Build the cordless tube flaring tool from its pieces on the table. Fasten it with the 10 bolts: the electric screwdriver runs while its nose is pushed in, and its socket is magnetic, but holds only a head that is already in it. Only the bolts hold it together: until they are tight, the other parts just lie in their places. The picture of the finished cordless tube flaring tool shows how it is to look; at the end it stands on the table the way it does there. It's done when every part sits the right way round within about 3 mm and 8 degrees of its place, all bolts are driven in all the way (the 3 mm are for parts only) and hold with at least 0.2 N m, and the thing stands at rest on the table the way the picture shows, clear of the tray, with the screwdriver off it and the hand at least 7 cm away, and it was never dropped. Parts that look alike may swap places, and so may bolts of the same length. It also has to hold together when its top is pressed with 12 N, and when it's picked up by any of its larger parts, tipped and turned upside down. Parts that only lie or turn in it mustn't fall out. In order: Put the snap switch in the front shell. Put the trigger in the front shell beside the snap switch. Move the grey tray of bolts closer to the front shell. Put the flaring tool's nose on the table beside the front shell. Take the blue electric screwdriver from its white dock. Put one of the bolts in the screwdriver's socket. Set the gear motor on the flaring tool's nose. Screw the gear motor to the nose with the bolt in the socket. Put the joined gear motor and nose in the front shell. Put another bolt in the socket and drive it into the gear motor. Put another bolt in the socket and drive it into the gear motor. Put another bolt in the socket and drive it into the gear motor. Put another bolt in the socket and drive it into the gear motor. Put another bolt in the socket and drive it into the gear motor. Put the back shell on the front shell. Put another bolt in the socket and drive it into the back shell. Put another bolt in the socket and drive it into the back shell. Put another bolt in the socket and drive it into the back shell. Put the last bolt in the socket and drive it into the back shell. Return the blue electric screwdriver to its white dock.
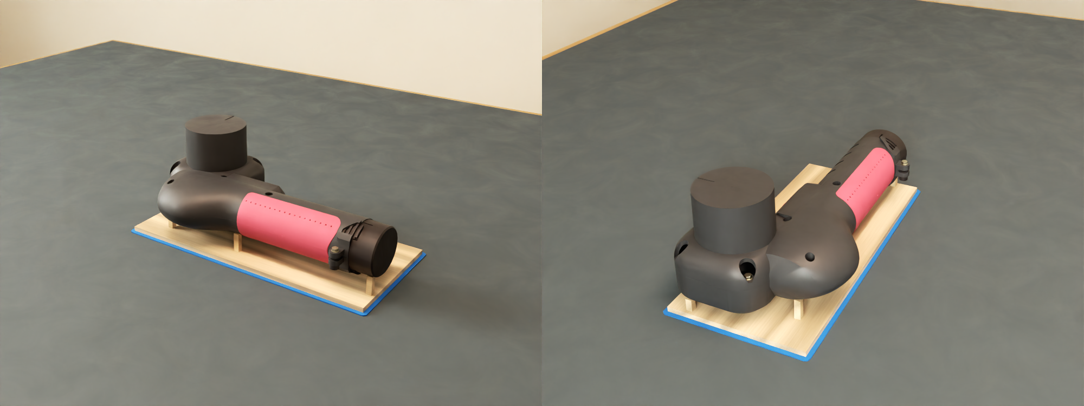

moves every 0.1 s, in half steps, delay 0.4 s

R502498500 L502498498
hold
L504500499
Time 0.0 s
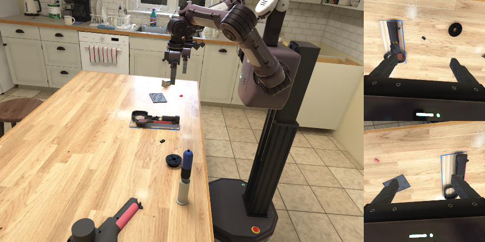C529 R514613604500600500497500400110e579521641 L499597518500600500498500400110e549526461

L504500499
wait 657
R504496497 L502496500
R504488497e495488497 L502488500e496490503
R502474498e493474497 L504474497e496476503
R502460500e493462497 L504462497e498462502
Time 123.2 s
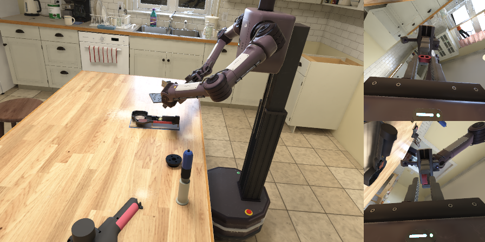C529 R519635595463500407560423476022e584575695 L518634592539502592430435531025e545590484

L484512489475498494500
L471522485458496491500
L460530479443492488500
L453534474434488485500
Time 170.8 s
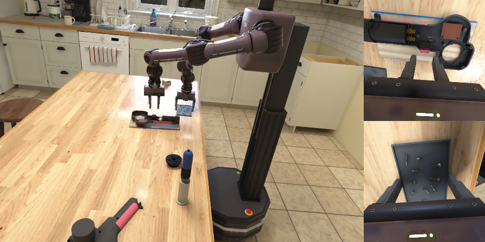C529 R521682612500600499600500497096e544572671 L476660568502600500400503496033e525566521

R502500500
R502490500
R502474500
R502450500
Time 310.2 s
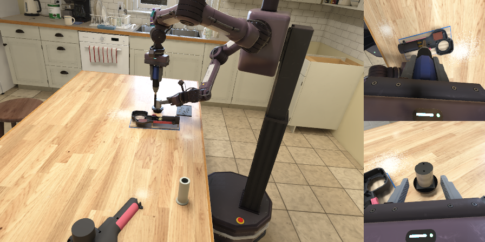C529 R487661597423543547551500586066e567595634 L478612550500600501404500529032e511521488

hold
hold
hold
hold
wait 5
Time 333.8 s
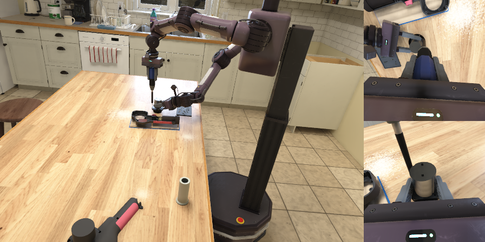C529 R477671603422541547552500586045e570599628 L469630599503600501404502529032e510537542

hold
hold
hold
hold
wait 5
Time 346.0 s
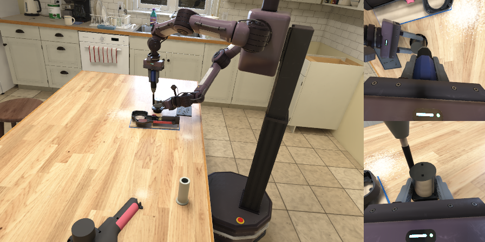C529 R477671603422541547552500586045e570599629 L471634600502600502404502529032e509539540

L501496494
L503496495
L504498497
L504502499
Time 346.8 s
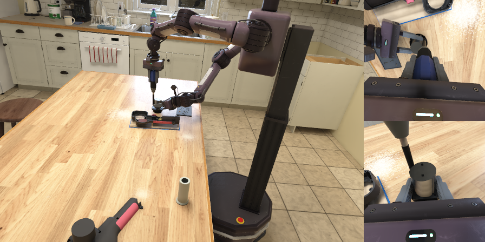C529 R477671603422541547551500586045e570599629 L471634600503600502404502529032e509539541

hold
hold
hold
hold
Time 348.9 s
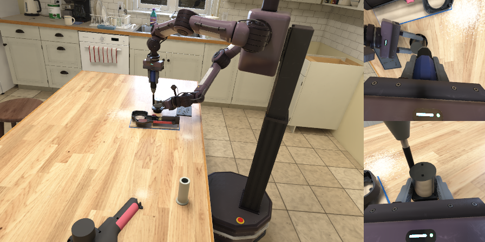C529 R477671603422541547551500586045e570599629 L471634600503600502404502529032e509539541

L502506500
L504510499
L504510497
L504510497
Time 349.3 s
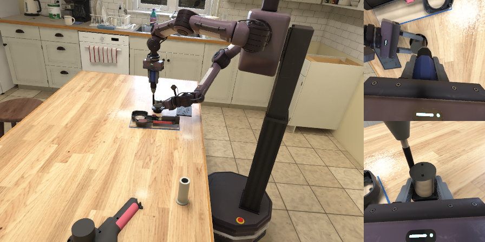C529 R477671603422541547551500586045e570599629 L471634600503600502404502529032e509539541

L502514498
L502514498
L504512497
L504514497
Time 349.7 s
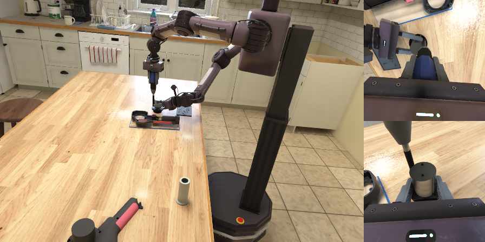C529 R477671603422541547551500586045e570599629 L471636600503600502404502529032e509540541

L504516497
hold
L504518497
hold
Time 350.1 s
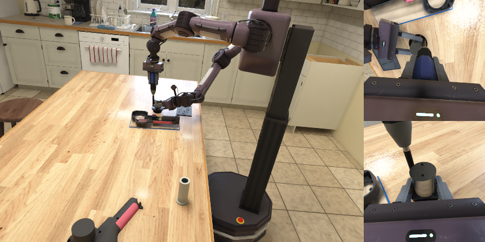C529 R477671603422541547551500586045e570599628 L471637600503600502404502529032e510541542

hold
L504518497
hold
L504518497
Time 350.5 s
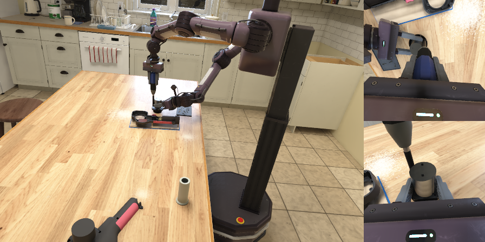C529 R477671603422541547551500586045e570599628 L471637600503600502404503529032e510541543

hold
L504518497
hold
L504518497
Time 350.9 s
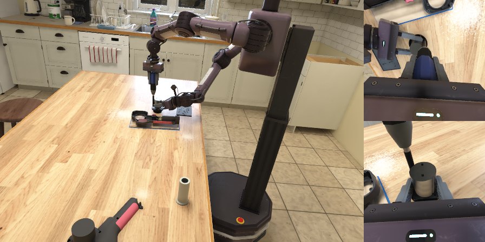C529 R477671603422542547551500586045e570599628 L471637600503600501404503529032e510542543

hold
L504518497
hold
L504518497
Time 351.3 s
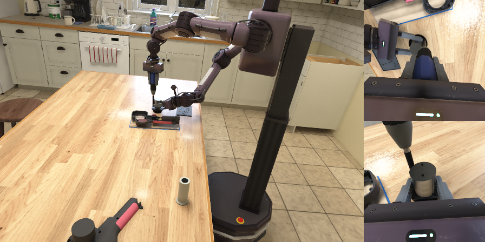C529 R477671603422542547551500586045e570599628 L471637600503600501404503529032e510542543

hold
L504518497
hold
L504518497
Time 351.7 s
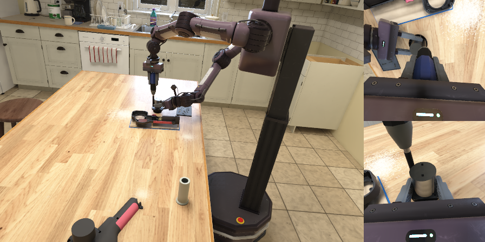C529 R477671603422542547551500586045e570599629 L471637600503600501404503529032e510542543

hold
L504520497
hold
L504518497
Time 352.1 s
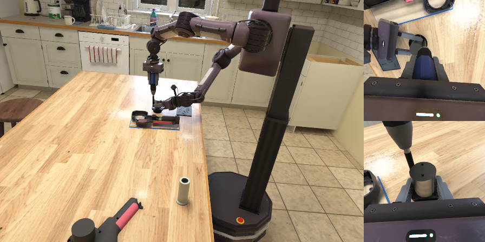C529 R477671603422542547551500586045e570599629 L471638600503600501404503529032e510542543

hold
hold
L504518497
hold
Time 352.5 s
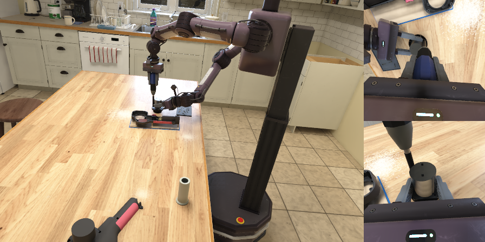C529 R477671603422542547551500586045e570599629 L471638600503600501404503529032e510542543

hold
hold
L504518497
hold
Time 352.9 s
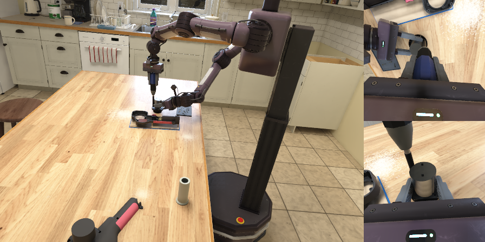C529 R477671603422542547551500586045e570599629 L471638600503600501404503529032e510542543

hold
hold
L504518497
hold
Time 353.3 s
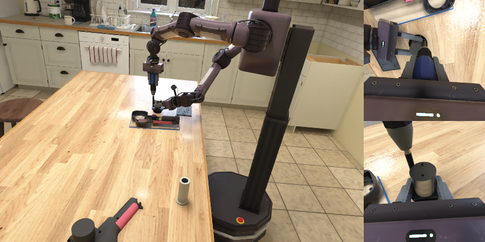C529 R477671603422542547551500586045e570599629 L471638600503600501404503529032e510542543

hold
R504512497
L504518497
hold
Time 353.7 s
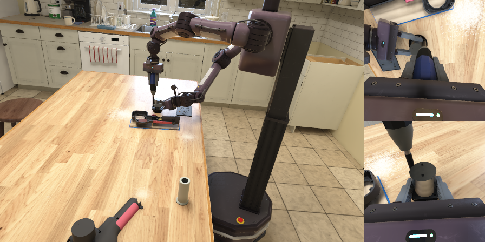C529 R477671603422542547551500586045e570599629 L471638600503600501404503529032e510542543

hold
hold
R505508495 L502520498
hold
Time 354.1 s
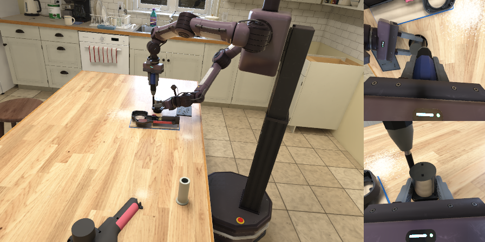C529 R477671603422542547551500586045e570599628 L471638600503600502404503529032e510542543

L504518497
hold
R504512497
hold
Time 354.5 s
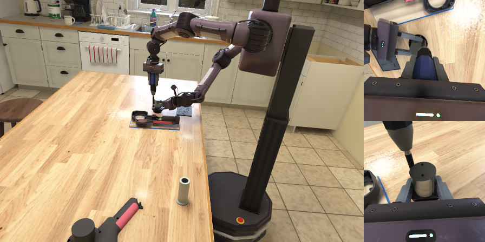C529 R477671603422542547551500586045e570599629 L471638600503600502404503529032e510543543

R505508495
hold
L504520497
R504512497
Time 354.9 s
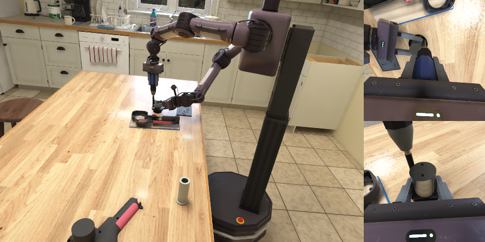C529 R477671603422542547551500586045e570599628 L471638600503600502404503529032e510542543

L504518497
R505508495
hold
L504520497
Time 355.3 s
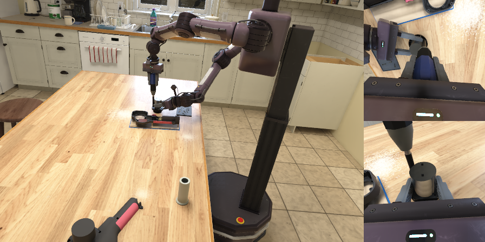C529 R477671603422542547551500586045e570599629 L471638600504600501404503529032e510542543

R504512497
hold
R505508495 L504518497
hold
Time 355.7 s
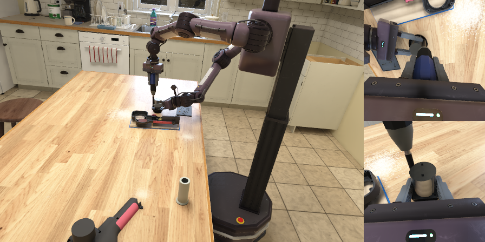C529 R477671603422542547551500586045e570599629 L471638600504600501404503529032e510543543

hold
L504520497
L504518497
hold
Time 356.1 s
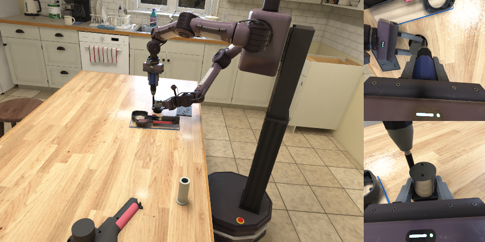C529 R477671603422542547551500586045e570599629 L471638600503600502404503529032e510543543

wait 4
Le509624494
hold
R503512495
R505510495
R506508497 L498518480
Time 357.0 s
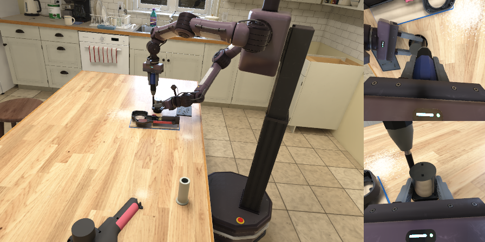C529 R477671603422542547551500586045e570599629 L471638600503600501404503529032e510542543

R504512497 L500516490
hold
R506508497
hold
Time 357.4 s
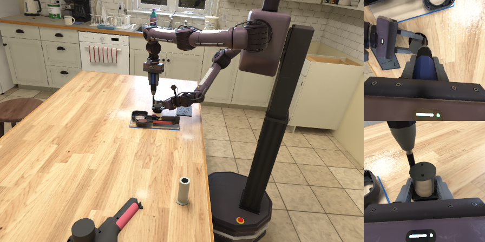C529 R477671603422542547551500586045e570599629 L471639601504600502404503529032e511557542

hold
R504512497
hold
R505508495
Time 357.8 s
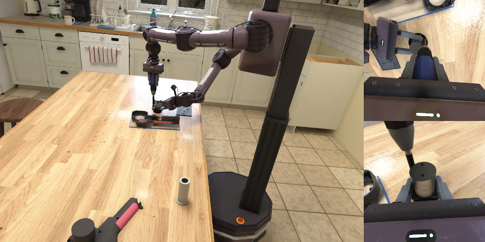C529 R477671603422542547551500586045e570599629 L471639601504600503405503530032e511557542

L501516492
hold
hold
L503516491496500503500
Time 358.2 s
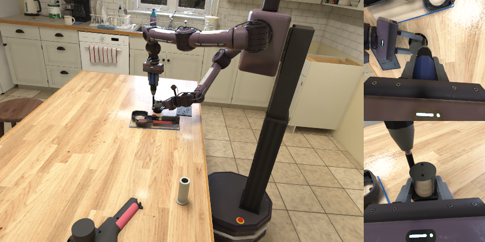C529 R477671603422542547551500586045e570599629 L471639601504600503404502529032e511557541

hold
hold
hold
L501516492
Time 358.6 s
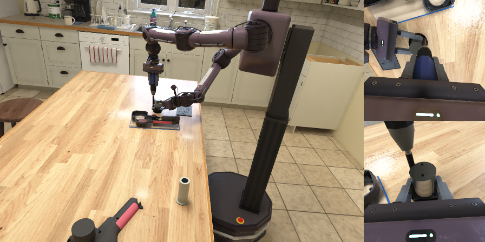C529 R477671603422542547551500586045e570599629 L471639601504600503404503530032e511557541

hold
hold
hold
hold
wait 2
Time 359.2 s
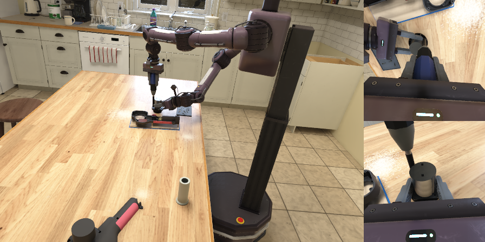C529 R477671603422542546551500586045e570599629 L471639601504600503405503530032e511557541

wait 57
L501510492
L501498492e500490502
L498482490e496476501
L496468489e496466503
R504510497 L486452488
L474444490
L466450490
L470460491
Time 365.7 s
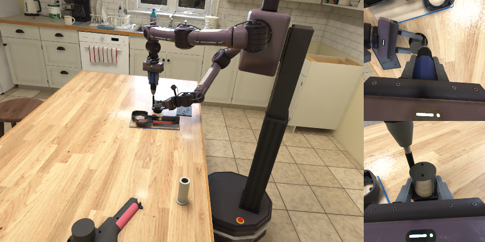C529 R477671603422542546551500586045e570599629 L470637600504600502404503529032e510555540

L482474493
hold
L501496496
hold
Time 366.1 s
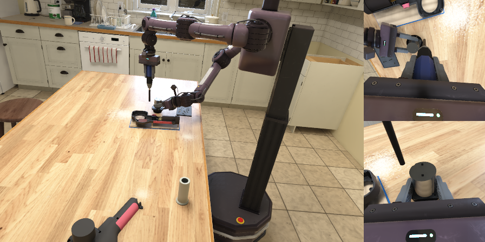C529 R477671603422542547551500586045e570599628 L464626598503600501404503530032e510546544

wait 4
R504506497
R504498497
R506494497
hold
R504496497
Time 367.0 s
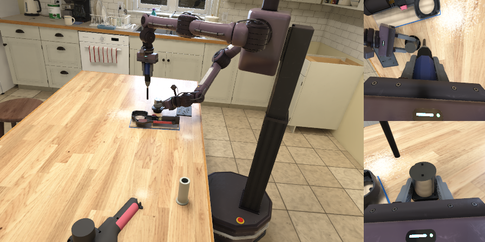C529 R477671603422542547551500586045e570599628 L462624598503600501404502530032e511544546

hold
R504494497
hold
hold
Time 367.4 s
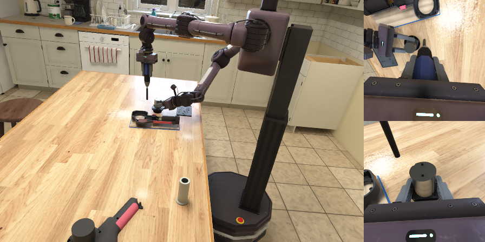C529 R477671603422543546551500586045e570598630 L462624598503600501404503529032e511544545

hold
hold
hold
hold
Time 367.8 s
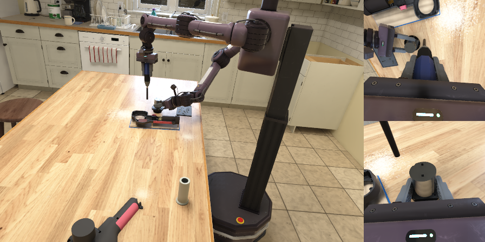C529 R477671603422543546551500586045e570598630 L462624598503600501404502529032e511544545

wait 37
R504498497500500500514
R504498497500500500509
hold
hold
hold
R502492502
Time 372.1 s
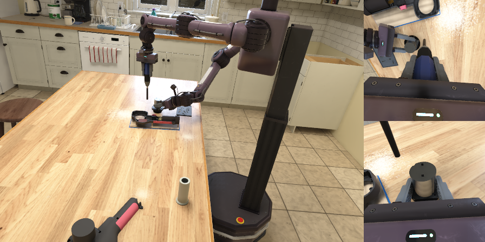C529 R477671603422543546551500586045e570598629 L462624598503600501404502530032e511544545

R502484502
R502480502
R504482501
R504488499
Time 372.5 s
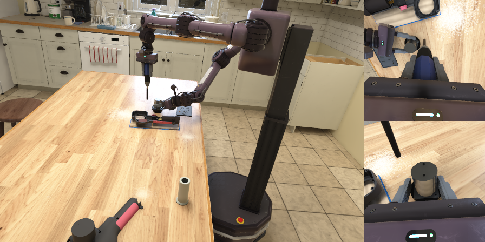C529 R477671602422543546551500586054e570598629 L462624598503600501404502529032e511544545

hold
hold
R502498500500500502460
R502498500500500502460
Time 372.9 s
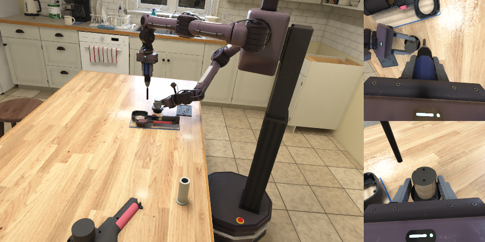C529 R477667603422543546551500586054e570597632 L462624598503600501404502530032e511544545

R504498499500500500460
hold
R502498498500498500490
R502498498500498500490
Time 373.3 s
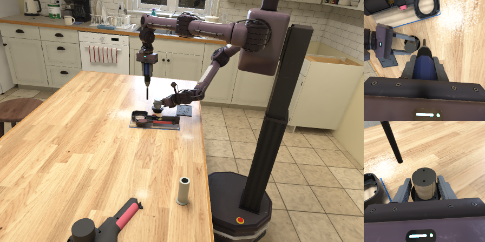C529 R477667603422543546551500586054e569597632 L462624598503600501404502530032e511544545

R502498498500500500490
hold
hold
hold
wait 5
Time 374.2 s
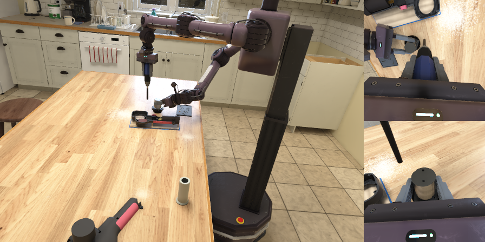C529 R477667603422543546551500586045e570597632 L462624598503600501404502530032e511544545

hold
hold
hold
hold
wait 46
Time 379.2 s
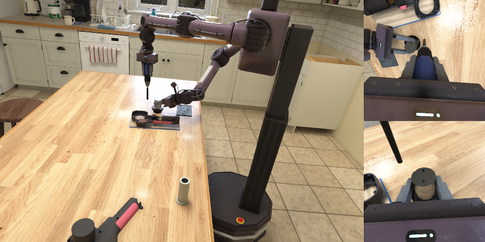C529 R477667603422543546551500586045e569597632 L462624598503600501404502530032e511544545

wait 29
R502488498 L509486494
R502470498 L515468493
R504442501 L523442490
R507414505 L534418488
R521398513 L542404484
R534394520 L542400482
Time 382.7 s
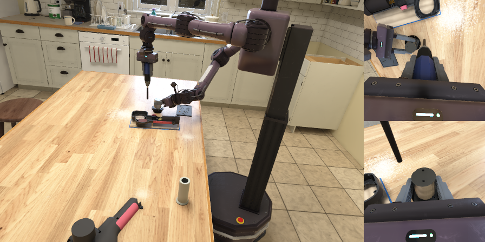C529 R477667603423544546551499586045e569597632 L462623598503600501404502529032e511543544

R540400531501500504500 L540400485
R543404535 L538400487
R545404537 L534402488e533420494
R544404533 L532406486e542420497
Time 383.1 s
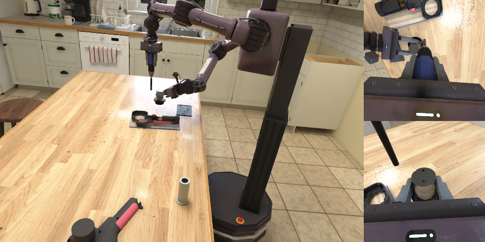C529 R480650604423544546551499586045e566590642 L468605595503600502404502530032e508529535

R544404533 L528424487e539436501
R544404533 L521444490e530458507
R542408531 L513466494
R539414528e519440537
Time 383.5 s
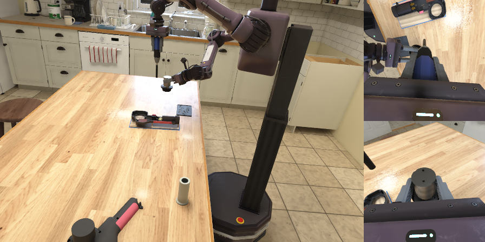C529 R490631612423544545550500586045e563574656 L476584593503600502405503530032e513511529

R532430523
R523448514
R514466508
R506480501
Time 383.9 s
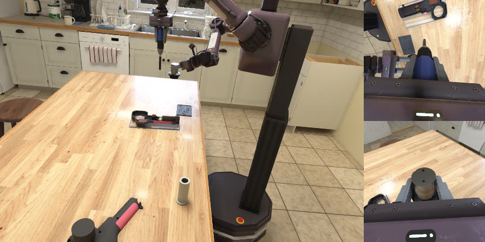C529 R500612619423544545551500586045e565557666 L479574591503600502404502530032e519500527

hold
hold
hold
hold
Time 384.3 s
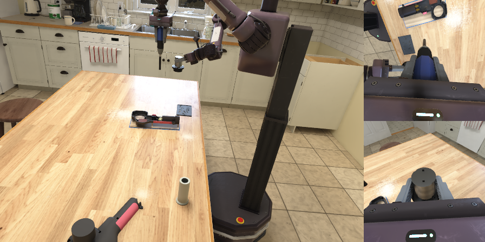C529 R503604622423544546551500586045e568549671 L479574592503600501405503530032e519501528

hold
B500499502
B501495511
B503487526
B505479543
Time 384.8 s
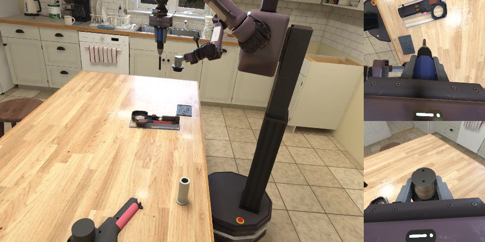C529 R503604622423544546551500586045e568549671 L479574591503600501405503530032e519501528

R504494501501500504500 B506472555
B507468562
B508468565
B508470562
